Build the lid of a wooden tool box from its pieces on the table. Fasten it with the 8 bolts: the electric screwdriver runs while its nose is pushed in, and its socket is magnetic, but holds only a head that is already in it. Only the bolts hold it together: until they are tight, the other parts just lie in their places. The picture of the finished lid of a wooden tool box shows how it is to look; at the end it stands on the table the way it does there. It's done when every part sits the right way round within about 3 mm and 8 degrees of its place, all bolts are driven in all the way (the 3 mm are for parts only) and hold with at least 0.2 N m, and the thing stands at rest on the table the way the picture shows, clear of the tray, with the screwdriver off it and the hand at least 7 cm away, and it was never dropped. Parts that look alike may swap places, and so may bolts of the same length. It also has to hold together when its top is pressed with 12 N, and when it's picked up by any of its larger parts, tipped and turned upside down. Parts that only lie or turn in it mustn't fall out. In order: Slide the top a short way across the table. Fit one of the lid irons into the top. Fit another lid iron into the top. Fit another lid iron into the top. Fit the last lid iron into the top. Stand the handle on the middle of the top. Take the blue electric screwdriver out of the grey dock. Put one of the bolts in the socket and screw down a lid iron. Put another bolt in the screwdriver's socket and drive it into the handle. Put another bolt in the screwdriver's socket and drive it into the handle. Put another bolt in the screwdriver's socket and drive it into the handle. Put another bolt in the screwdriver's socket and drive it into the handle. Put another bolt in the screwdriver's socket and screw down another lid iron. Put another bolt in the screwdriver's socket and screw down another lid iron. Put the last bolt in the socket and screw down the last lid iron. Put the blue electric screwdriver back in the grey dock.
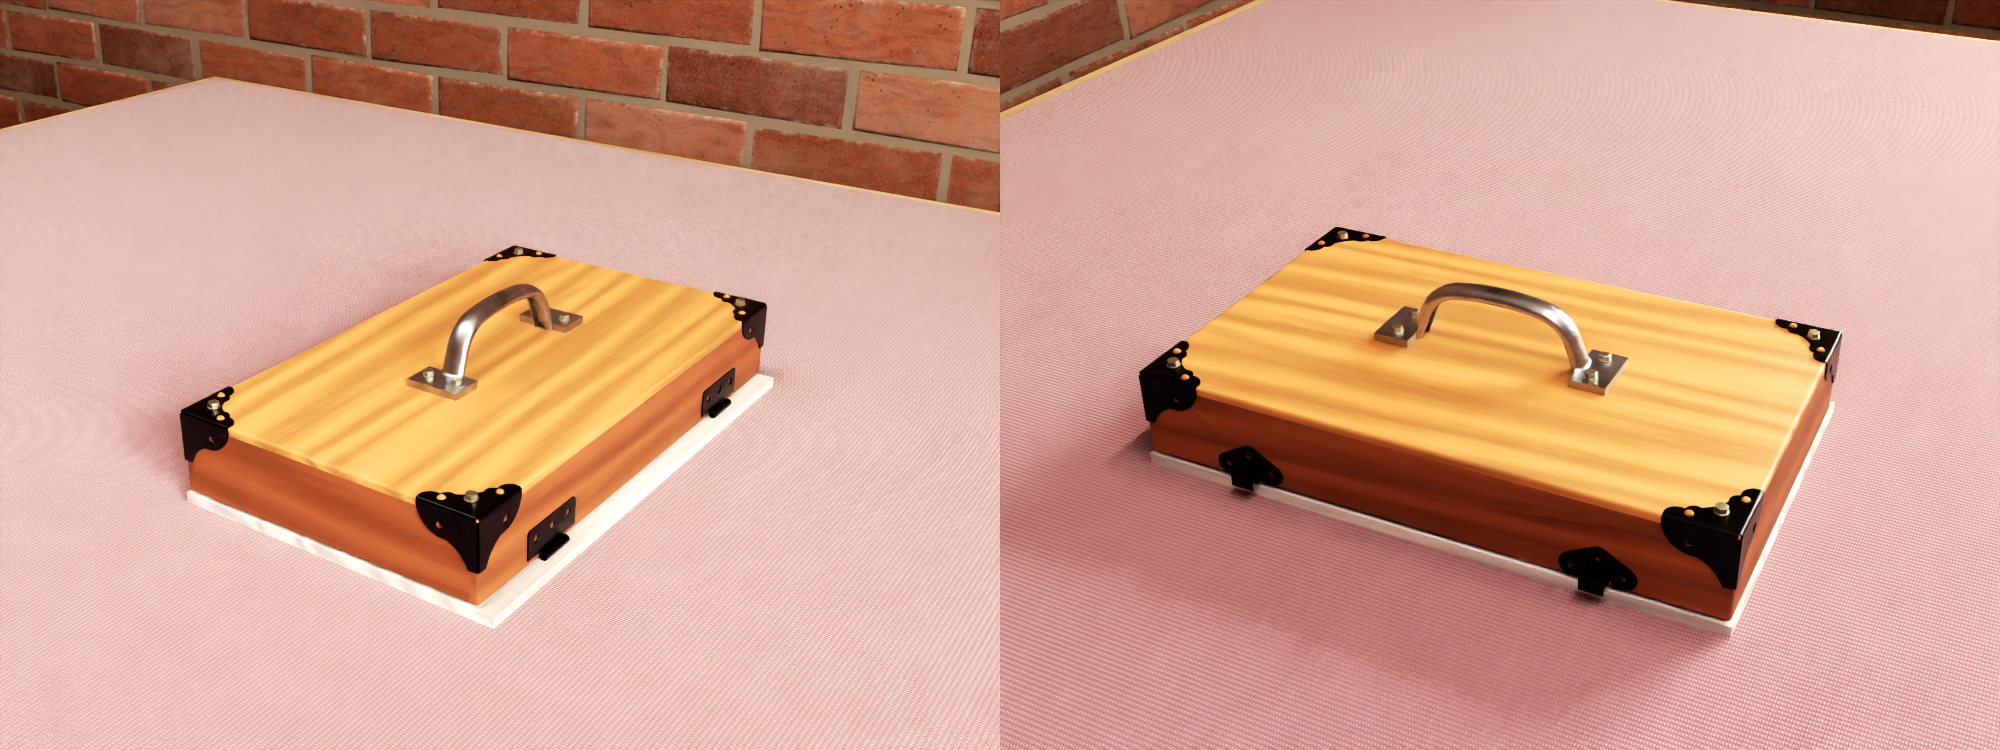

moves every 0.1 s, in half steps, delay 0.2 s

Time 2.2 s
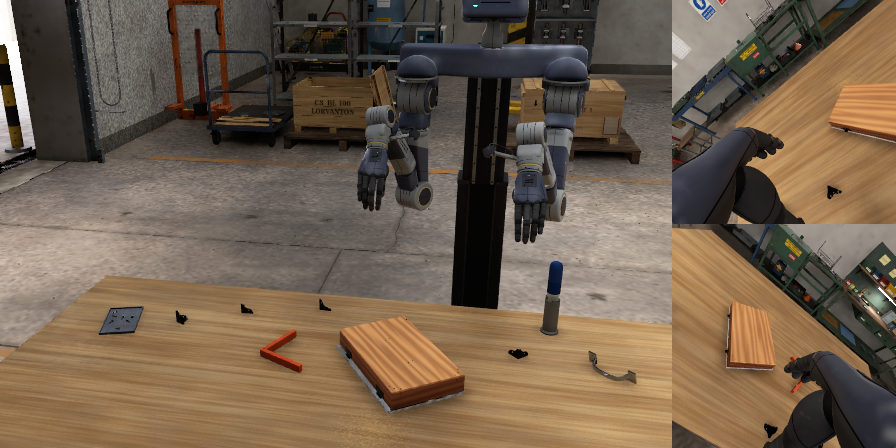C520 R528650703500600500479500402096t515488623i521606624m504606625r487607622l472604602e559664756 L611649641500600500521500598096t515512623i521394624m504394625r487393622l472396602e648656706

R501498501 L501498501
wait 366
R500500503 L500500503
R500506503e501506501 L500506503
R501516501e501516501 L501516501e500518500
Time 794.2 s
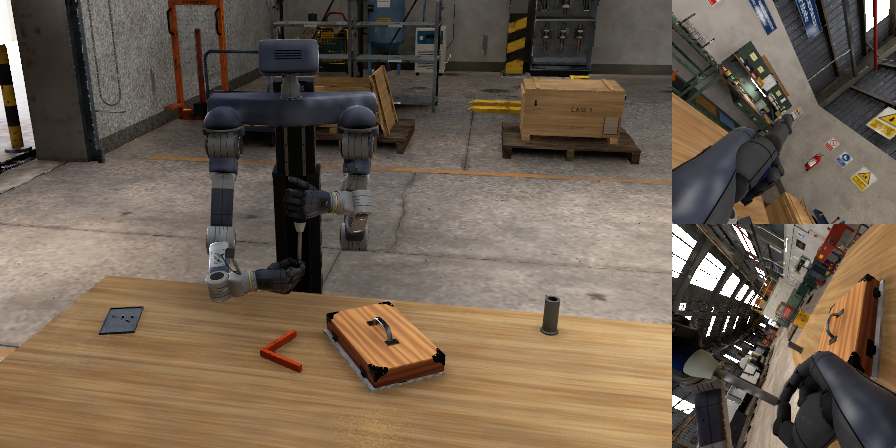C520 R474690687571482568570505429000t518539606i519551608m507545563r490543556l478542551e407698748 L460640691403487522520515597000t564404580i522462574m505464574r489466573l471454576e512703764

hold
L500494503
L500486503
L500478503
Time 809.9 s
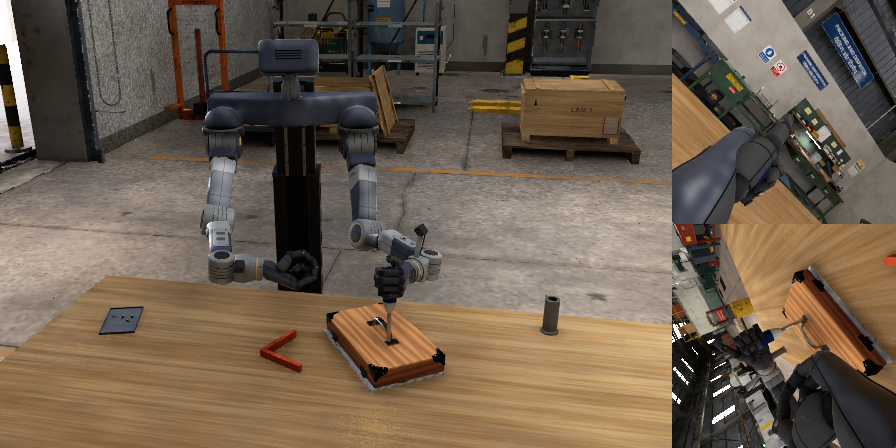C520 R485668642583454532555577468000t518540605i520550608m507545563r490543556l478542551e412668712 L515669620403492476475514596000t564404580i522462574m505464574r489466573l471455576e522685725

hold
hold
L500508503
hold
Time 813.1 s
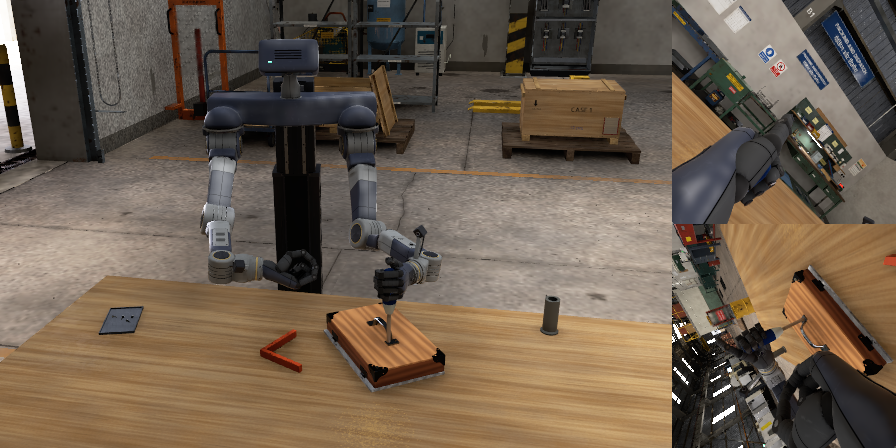C520 R485667642583454532555577468000t518540605i520550608m507545563r490543556l478542551e412668712 L515670620403492476475514596000t564404580i522462574m505464574r489466573l471455576e522685725

L500508503
hold
hold
hold
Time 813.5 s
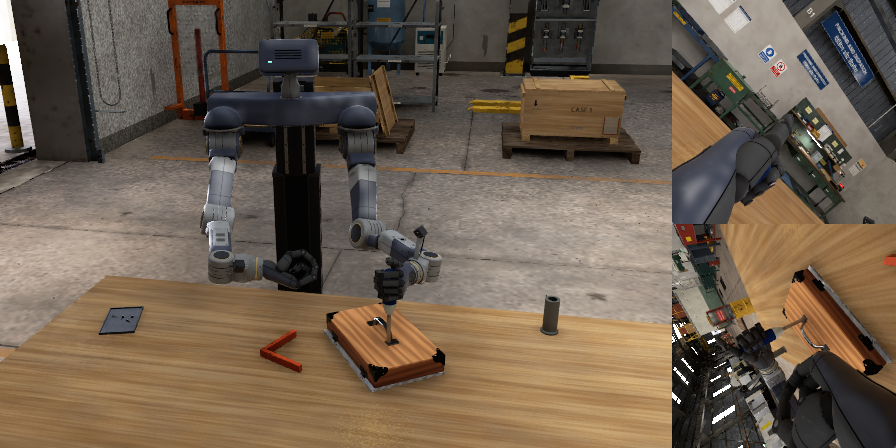C520 R485667642583454532555577468000t518540605i520550608m507545563r490543556l478542551e412668712 L515670620403492476475514596000t564404580i522462574m505464574r489466573l471455576e522685725

L500508503
hold
L500510503
hold
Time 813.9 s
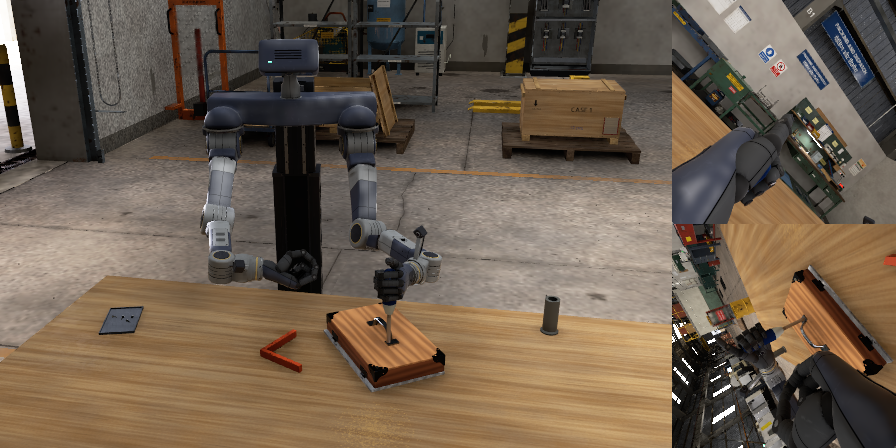C520 R485667642583454532555577468000t518540605i520550608m507545563r490543556l478542551e412668712 L515670620403492476475514596000t564404580i522462574m505464574r489466573l471455576e522685725

hold
hold
hold
hold
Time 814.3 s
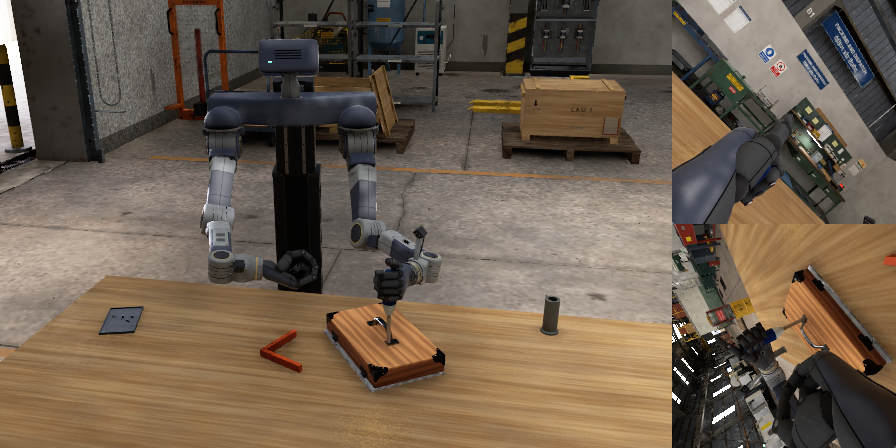C520 R485667642583454532555577468000t518540605i520550608m507545563r490543556l478542551e412668712 L515671620403492476475514596000t564404580i522462574m505464574r489466573l471455576e522685725

Lm500498492
hold
hold
L501510501
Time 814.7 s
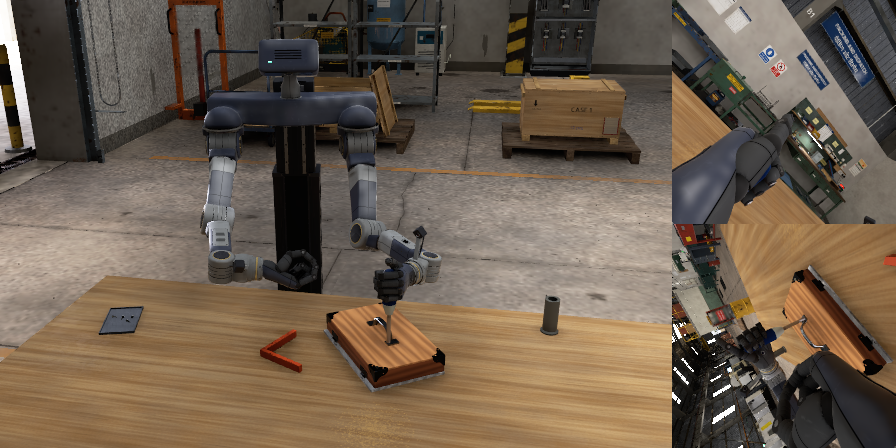C520 R485667642583454532555577468000t518540605i520550608m507545563r490543556l478542551e412668712 L515671620403492476475514596000t564404580i522462574m505464574r489466573l471454576e522685725

hold
L500508503
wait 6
Le478490486
hold
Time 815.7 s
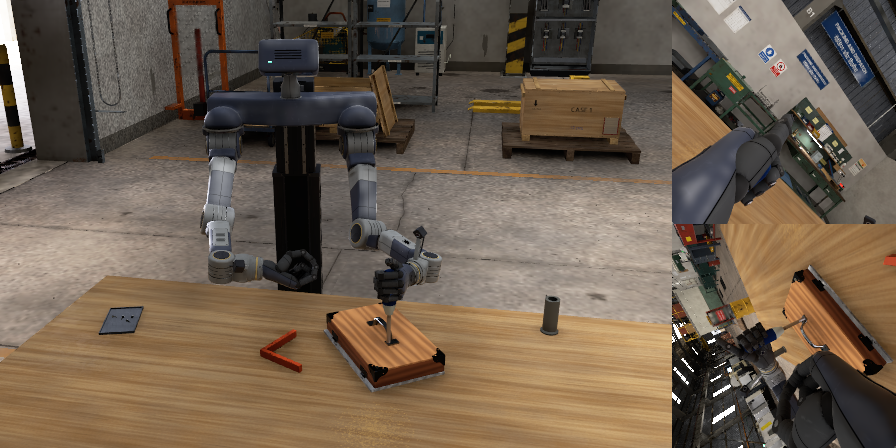C520 R485667642583454532555577468000t518540605i520550608m507545563r490543556l478542551e412668712 L515671620403493476475514596000t564404580i522462574m505464574r489466573l471454576e522685725

L499504501
L501498501500500500500
L500496500500494500500
L501494499500490500500
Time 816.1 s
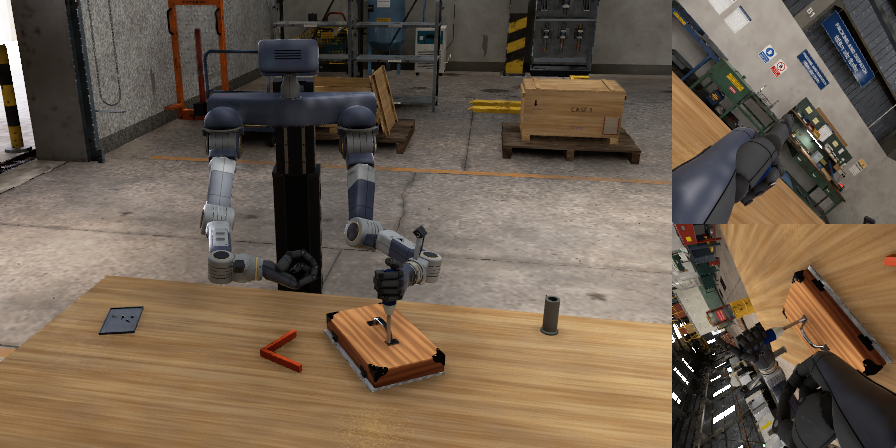C520 R485667642583454532555577468000t518540605i520550608m507545563r490543556l478542551e412668712 L515670620403493476475514596000t564404580i522462574m505464574r489466573l471454576e519684724

L500492500500490500500
L499488501
L499486504497506500500
L498484509499512499500
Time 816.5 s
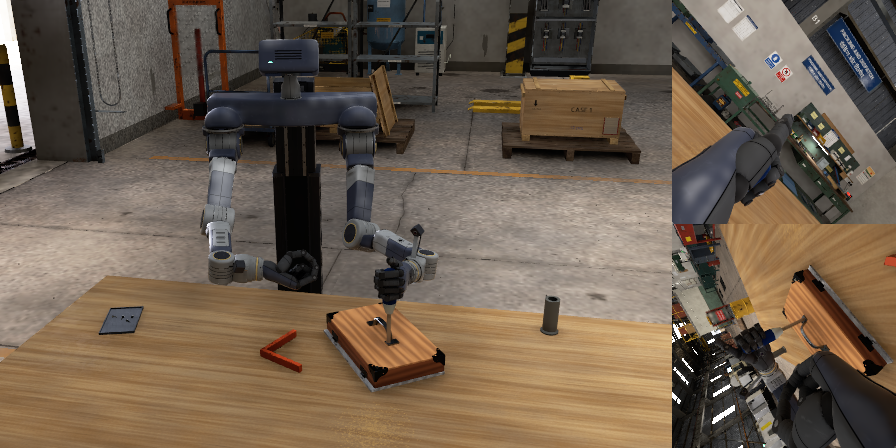C520 R485668642583454532555577468000t518540605i520550608m507545563r490543556l478542551e412668712 L516669619405492471470514594000t564404580i522462574m505464574r489466573l471455576e516686726

L499488507501506499500
L499490501501498499500
L499494501500496497500
hold
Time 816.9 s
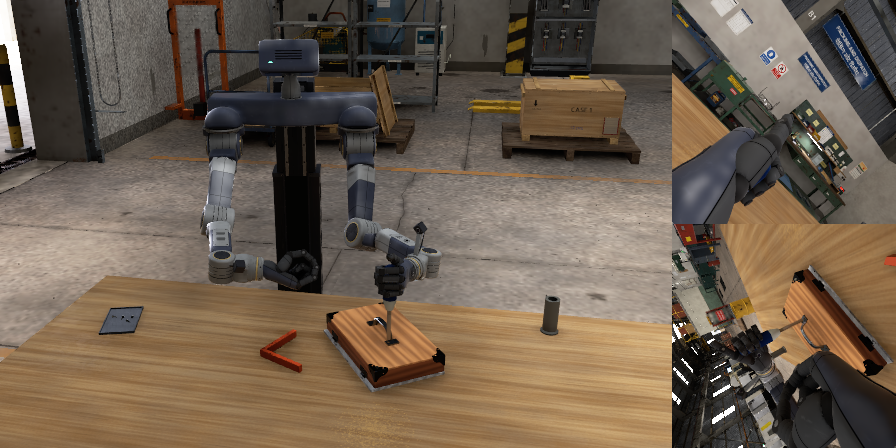C520 R485668642583454532555577468000t518540605i520550608m507545563r490543556l478542551e412668712 L516667619404492473473514595000t564404580i522462574m505464574r489466573l471455576e518684724

hold
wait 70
L497494503
L499482501
L499468501
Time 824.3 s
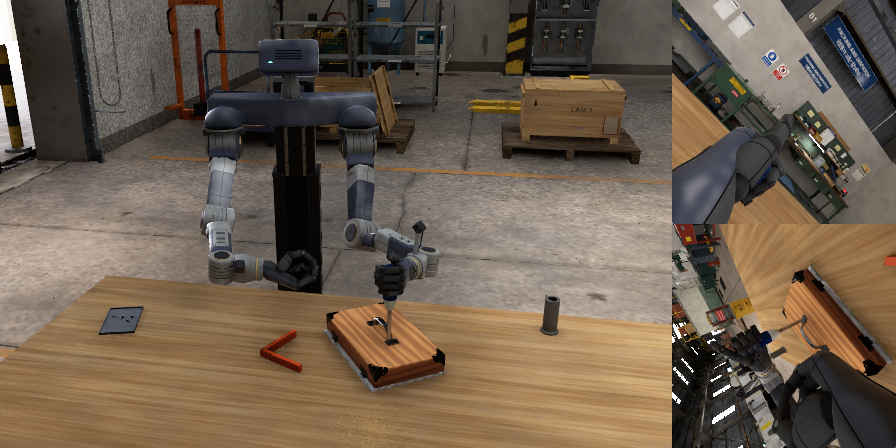C520 R485668642583454532555577468000t518540605i520550608m507545563r490543556l478542551e412668712 L516667619404492473472514595000t564404580i522462574m505464574r489466573l471455576e517685724

L499456501
L497452503
L497454503
L499460504
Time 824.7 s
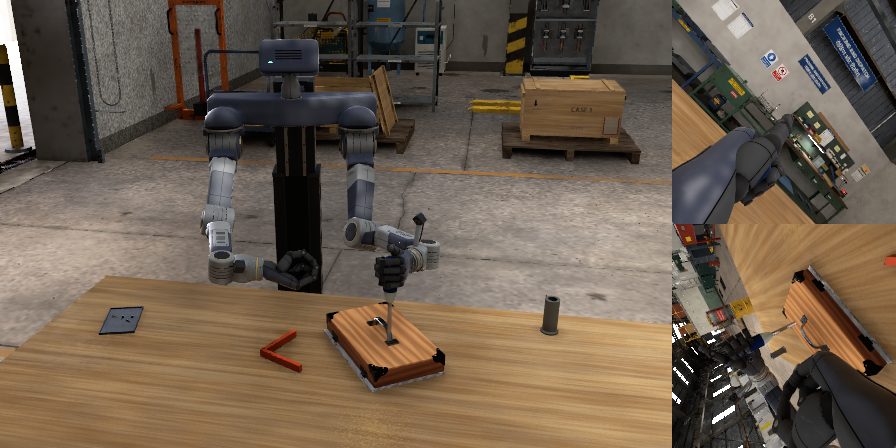C520 R485668642583454532555577468000t518540605i520550608m507545563r490543556l478542551e412668712 L516659619404492473472514595000t564404580i522462574m505464574r489466573l471455576e517684723

L499468504
L497476503
L499486501
hold
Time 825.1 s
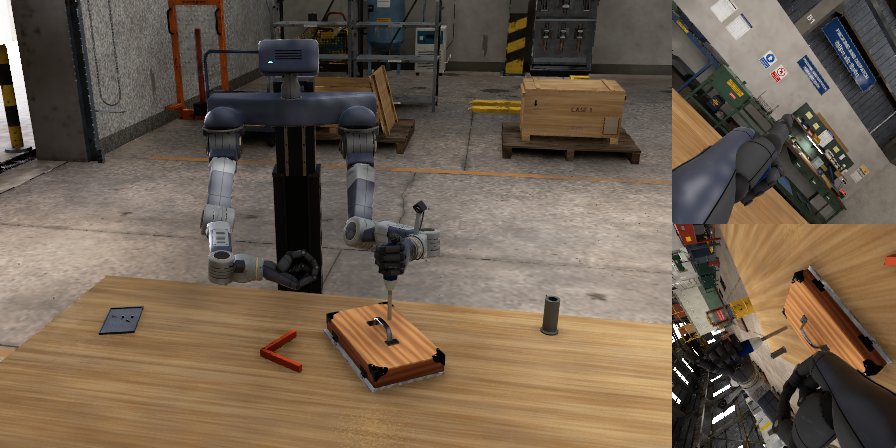C520 R485668642583454532555577468000t518540605i520550608m507545563r490543556l478542551e412668712 L516653619404492473472514595000t564404580i522462574m505464574r489466573l471455576e517682722

L499496504
hold
hold
hold
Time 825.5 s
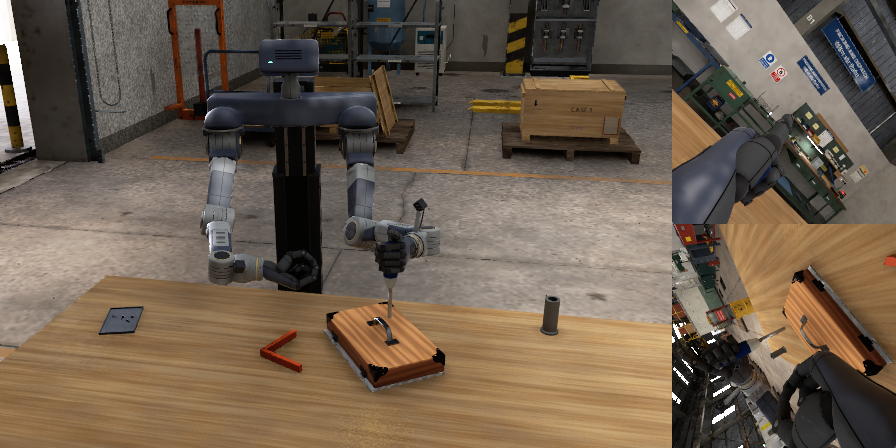C520 R485668642583454532555577468000t518540605i520550608m507545563r490543556l478542551e412668712 L516652619404492473472514595000t564404580i522462574m505464574r489466573l471455576e518682722

hold
L499498501
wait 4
B499498501
B497489506
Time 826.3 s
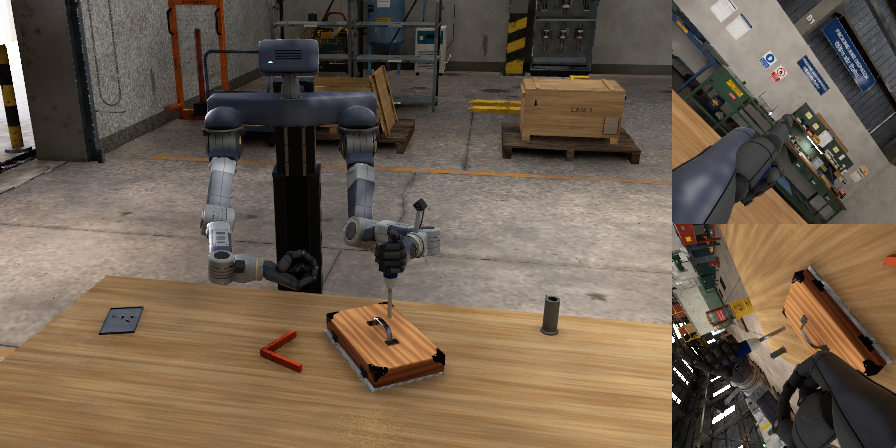C520 R485668642583454532555577468000t518540605i520550608m507545563r490543556l478542551e412668712 L516652619404492473472514595000t564404580i522462574m505464574r489466573l471455576e518682722

B493476514
B490463521
B487452526
B485445530
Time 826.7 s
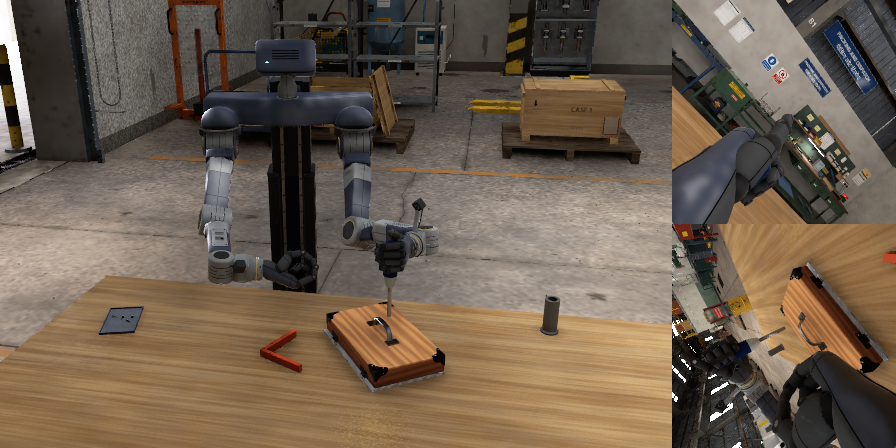C520 R483668645582454535556577471000t518540605i520550608m507545563r490543556l478542551e406669713 L514653624405492469469514594000t564404580i522462574m505464574r489466573l471455576e511682727

B485443532
L501498501500498500500 B485445531
B487451527
B489460522
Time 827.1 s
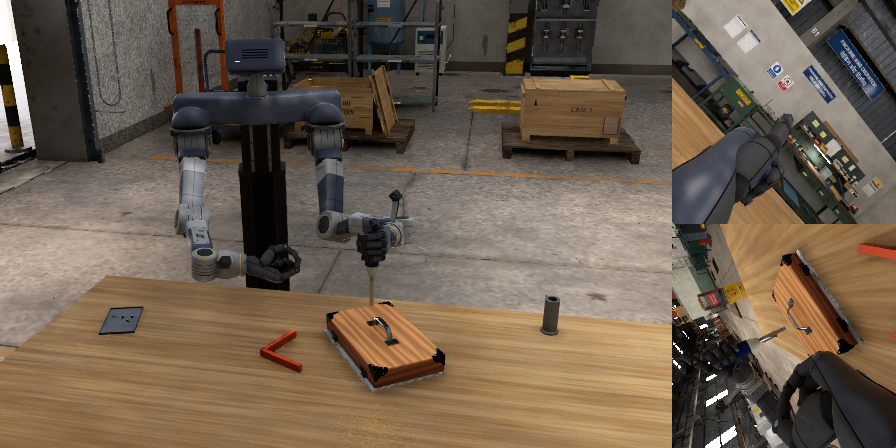C520 R471667655578454543559577476000t518540605i520550608m507545563r490543556l478542551e390668715 L504652636409492460459514590000t564404580i522462574m505464574r489466573l471455576e493682738

B492472516
B496485509
hold
R506500503500500500500
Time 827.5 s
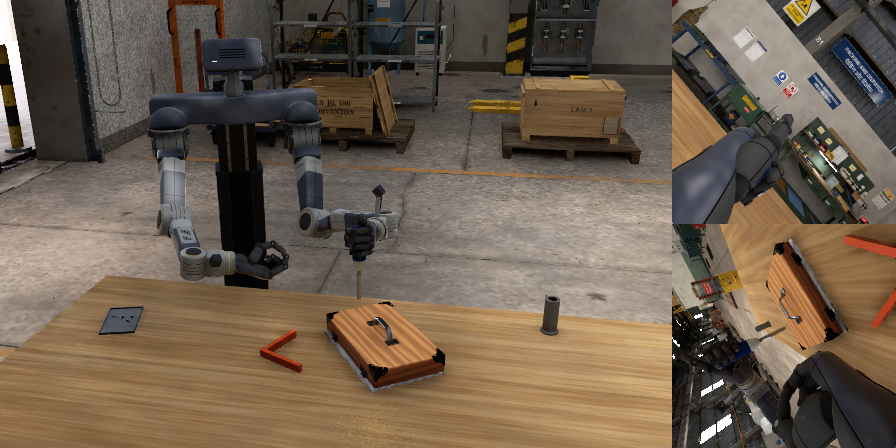C520 R464667659575454547560577479000t518540605i520550608m507545563r490543556l478542551e381668715 L498652642411492455455514588000t564404580i522462574m505464574r489466573l471455576e482682743

hold
hold
hold
hold
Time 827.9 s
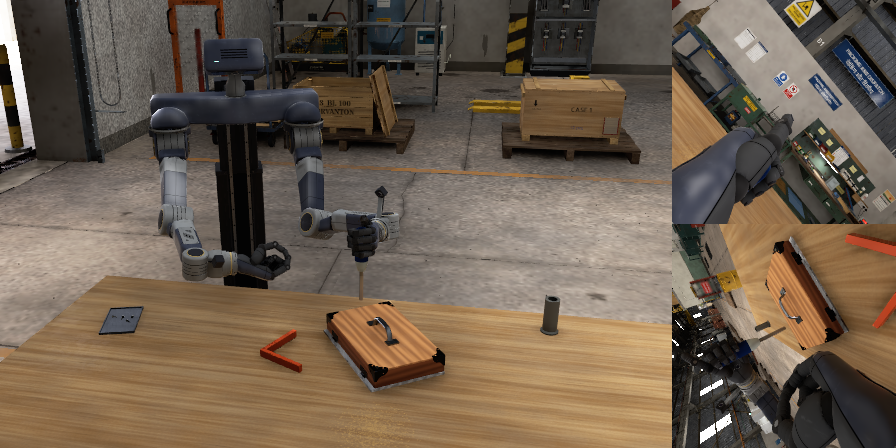C520 R466668658575454547560577479000t518540605i520550608m507545563r490543556l478542551e381668715 L500652642411492455455514588000t564404580i522462574m505464574r489466573l471455576e483683743

hold
hold
hold
hold
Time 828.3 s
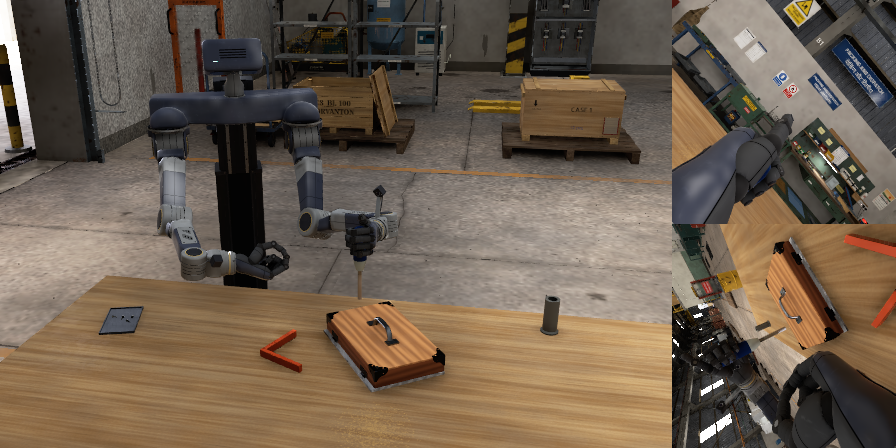C520 R465668658575454546560577479000t518540605i520550608m507545563r490543556l478542551e381668715 L499652642411492455455514588000t564404580i522462574m505464574r489466573l471455576e482683743

hold
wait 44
R497498503496500502500t500508496i501492495m500500501r500499501l500499501 L495496503
R495496503492500506500t502515491i503486489m500500502r500499502 L489494506
R492494500486500509500t502514491i503487490 L485492508500502500500
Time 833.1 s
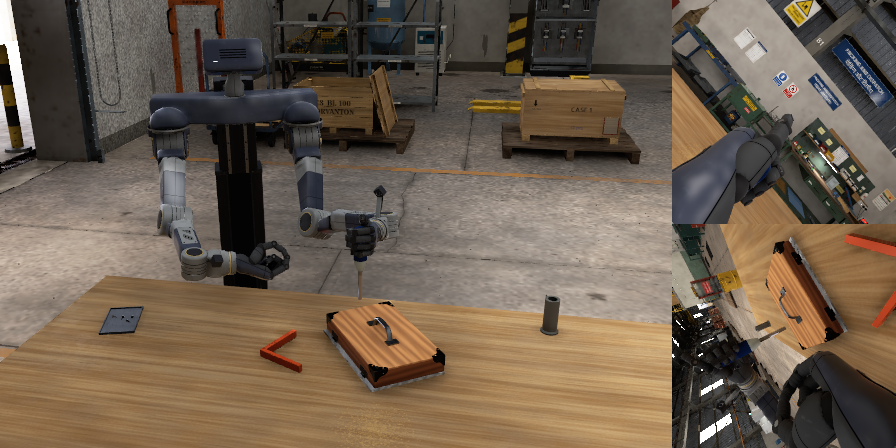C520 R465668659575454547560577479000t518540605i520550608m507545563r490543556l478542551e381668715 L499652642411492455455514588000t564404580i522462574m505464574r489466573l471455576e482683743

R492494500481500512500t501508495i501494494m500499505r499500503l501500501 L484490509500504500500
R492492500475500516500t500500499i499503499m500498505r500499503l501498506 L482490508
R490492499473500519500t500496501i499507500m500499508r500498507l500499504 L482490508500504497500
R487492499469500520500t500495502i499507501l500499503 L481490510499504499500
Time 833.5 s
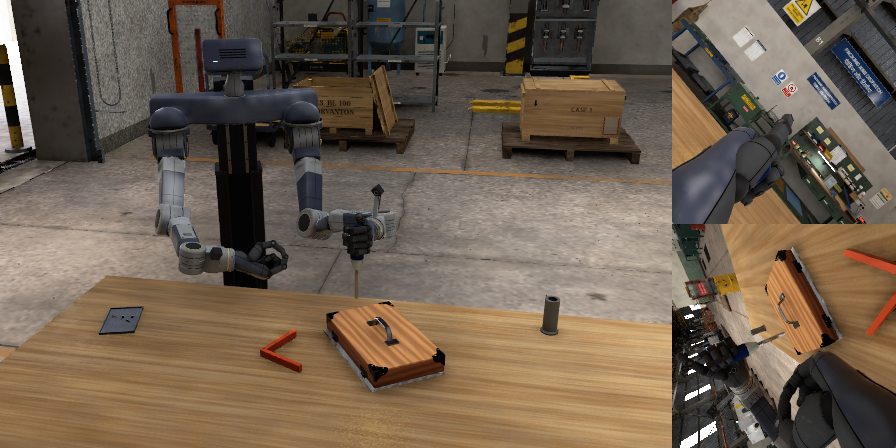C520 R464668658579466552554578470000t517541605i519550607m507544567r490542559l478541553e379667714 L497651643410491457456514589000t564404580i522462574m505464574r489466573l471455576e481684744

R487492499469500520500t500495502m499501504r500499505l500500502 L479488511500504500500
R489492501469500520500t500496500i500503500 L477488511500504500500
R490490502469500520500t500498500i500502500 L474486511500506500500
R489492501469500520500t500498500i500503500l500500502 L474486511500506500500
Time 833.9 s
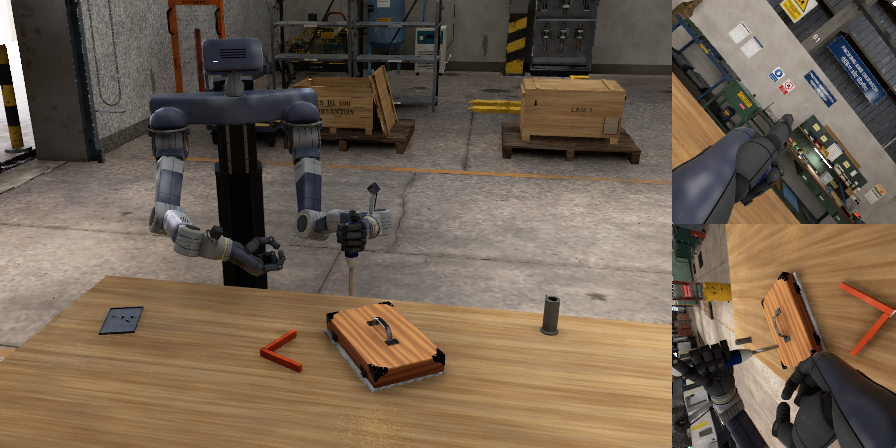C520 R462667658582490557542577452000t517537607i518557608m506544574r490540565l478539557e375666712 L493649645409491459458514590000t564404580i522462574m505464574r489466573l471455576e479685745

R490492499470500522500 L474486511500504500500
R490494502470500522500t500498500 L472488513500504500500
R489496503469496520500l501500500 L471486514500506500500
R485502505470494519500 L468484515500506500500
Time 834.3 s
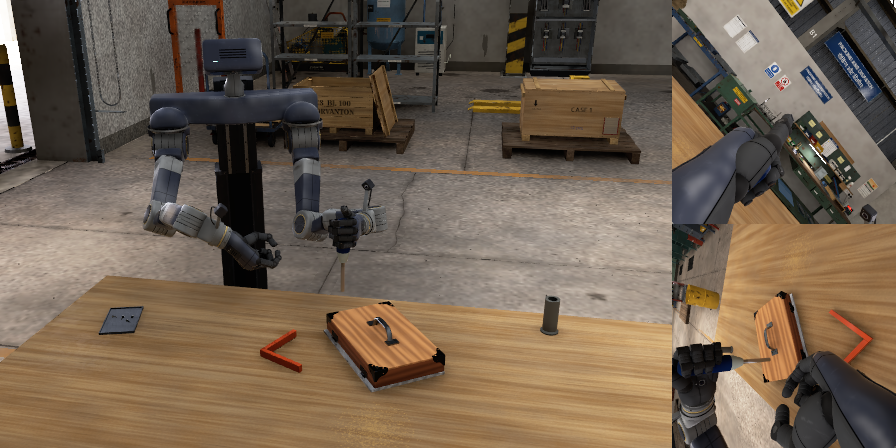C520 R461667657581517556531569434002t517534606i519560608m506544574r490540566l478539560e372665711 L487647647408490463461513591000t564404580i522462574m505464574r489466573l471455576e477686746

R482504505471492520500 L467484513499506499500
R483508507471490520500e484486494 L468486515499506499500
R485508508470490522500 L468486515500506500500
R483508507470490522500 L468484515500506500500
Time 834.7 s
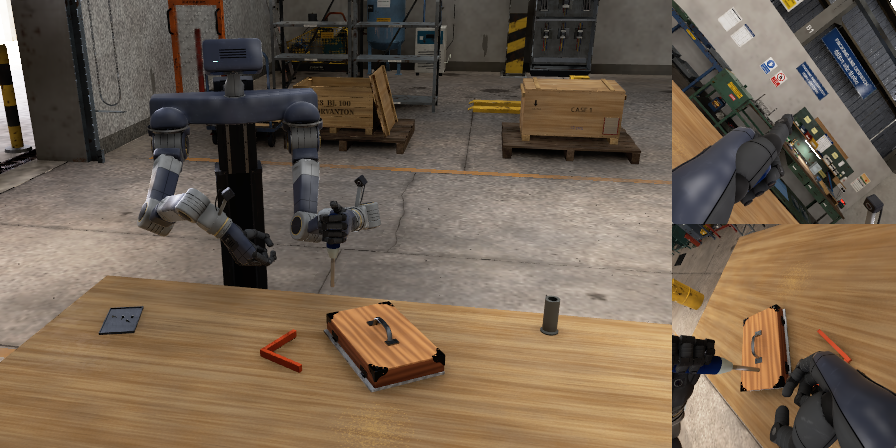C520 R457669657574541553525557421004t517533606i519561608m506544574r490540566l479539559e368663710 L480644649406489467465514593000t564404580i522462574m505464574r489466573l471455576e475687747

R482508508471490520500 L468484515500506500500
R482508511471488520500 L468484515500508500500
R481510510471488520500 L468484515500508500500
R478512510470488519500 L467484516500506500500
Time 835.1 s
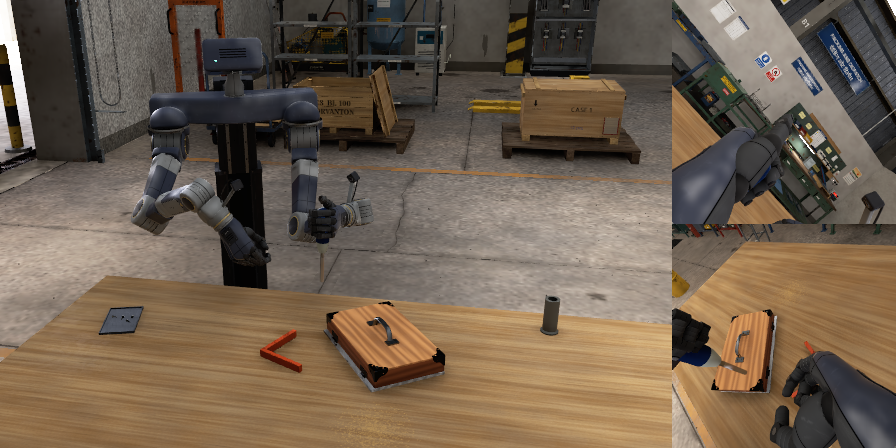C520 R453672658562563547524542412004t517533606i519561608m506544574r490540566l479539559e365662710 L474642652405488471470513594000t564404580i522462574m505464574r489466573l471455576e473688749

R472518513470488519500 L467486516500506500500
R467520516471486517500 L468486515500506500500
R464524516471484514500 L467484513499506499500
R461524516471484514500 L467484513499506499500
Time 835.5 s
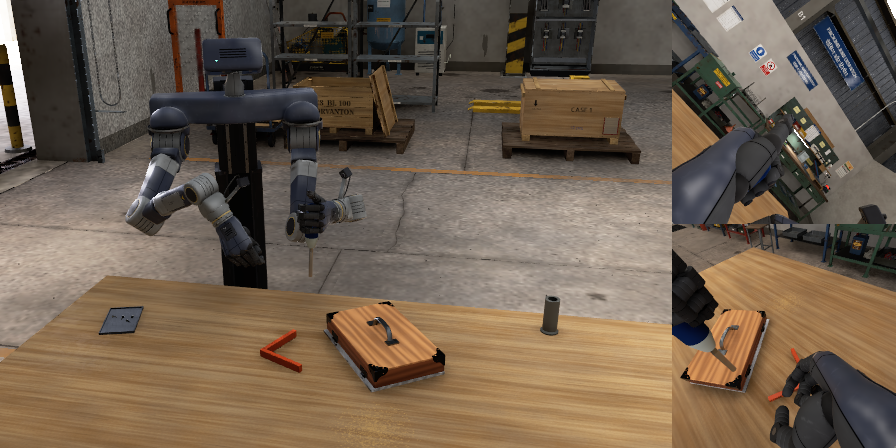C520 R447676660548581535527525407004t517533606i519561608m506544574r490540566l479539559e360664711 L467639655404487476474513596000t564404580i522462574m505464574r489466573l471455576e471689750

R460526518470484516500e460520518 L467484513499506501500
R458526517470482516500 L468484515499506501500
R456528517471482514500 L468484515500506500500
R450530520472480513500 L471484514500506500500
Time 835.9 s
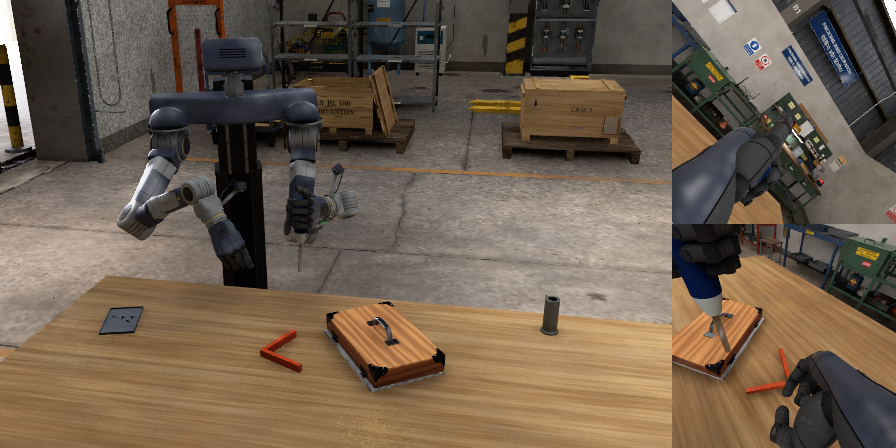C520 R438682662534592521537507407004t517533606i519561608m506544574r490540566l479539559e351669716 L460636658403486480478514597000t564404580i522462574m505464574r489466573l471455576e469690750

R442534523475478513500 L470486516500506500500
R435536522477476511500 L468484515500506500500
R430536521477474511500e447530560 L468484515500506500500
R428536521477472511500 L470486513500506500500
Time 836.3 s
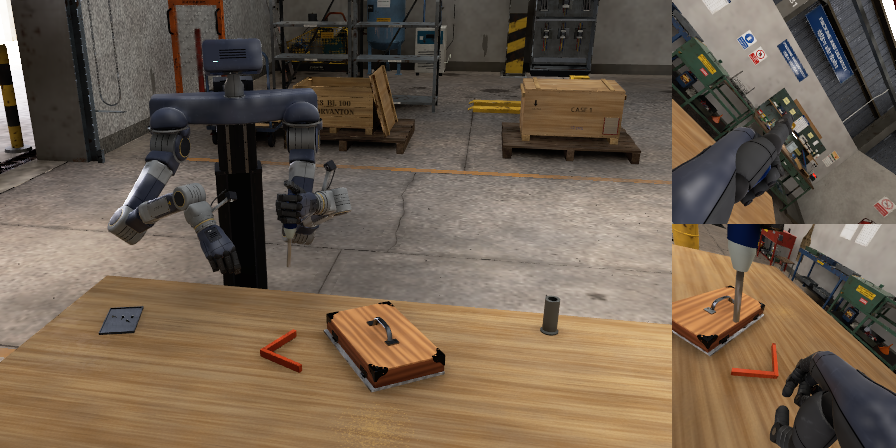C520 R426690666523597506551493414004t517533606i519561608m506544574r490540566l479539559e341677726 L453633661402485484482513598000t564404580i522462574m505464574r489466573l471455576e467690751

R426534523478472510500 L471486514500506500500
R425532524482470508500 L474486514500506500500
R425530521486468509500 L475488513
R425528521491466508500 L474488511500504500500
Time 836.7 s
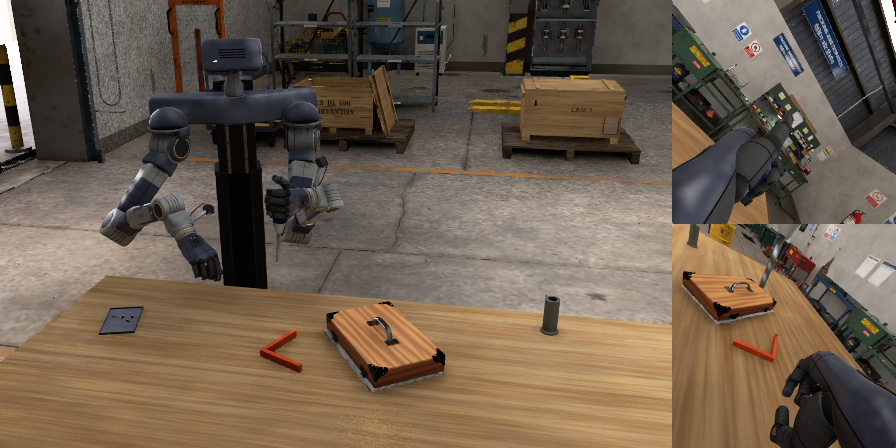C520 R410698669516598493568484429004t517533606i519561608m506544574r490540566l479539559e331684742 L446630663402484489487513598000t564404580i522462574m505464574r489466573l471455576e466690752

R425528521493464507500e464494537 L475486513500506500500
R423528520495464509500 L475486513
R425526518495464509500 L477488511500504500500
R427524518496462507500 L479488511500504500500
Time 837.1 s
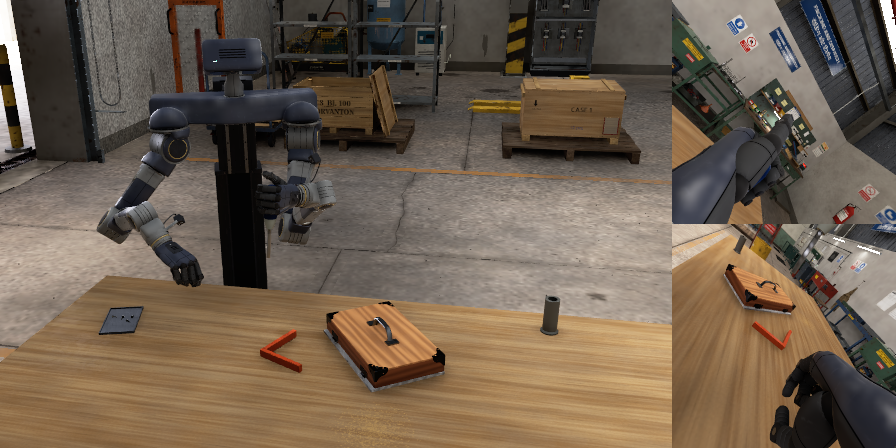C520 R393704674513599489585484450004t517533606i519561608m506544574r490540566l479539559e323684752 L441628665402484492490513599000t564404580i522462574m505464574r489466573l471455576e464690752

R429524517497462506500 L484488512497504500500
R432524517500462506500 L482490511499504499500
R434520514503464503500 L482492511500504500500
R437518511504464501500 L484490509500504500500
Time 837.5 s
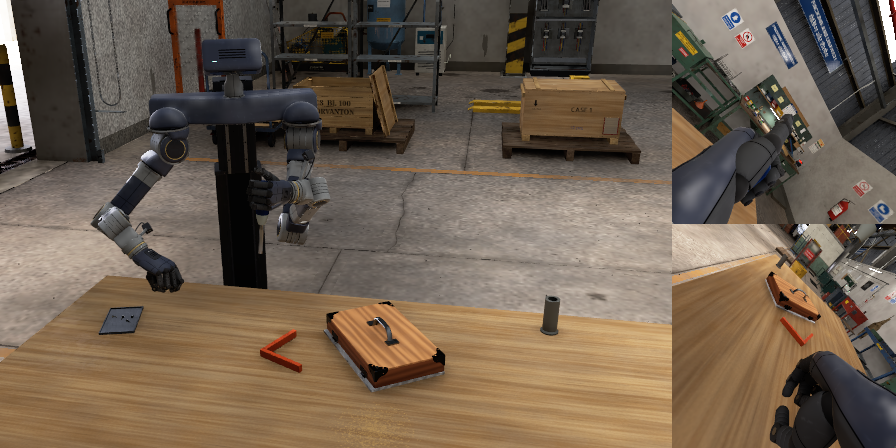C520 R377710677511599490596486476004t517533606i519561608m506544574r490540566l479539559e319681755 L436626667402483495493514599000t564404580i522462574m505464574r489466573l471455576e463690752

R438518512504462501500e483468474 L486492509500504500500
R441516512504464501500 L488492508i500499494
R444514512504466501500 L486492509500502500500
R448514510503468503500 L488492511
